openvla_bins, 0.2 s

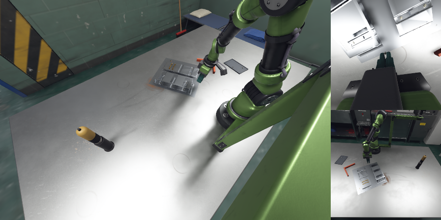R 213 -187 679, -10 43 90, 59 -70 41, 6. Camera 531, 0 -52 -85

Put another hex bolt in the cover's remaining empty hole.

116 137 130 134 103 103 9
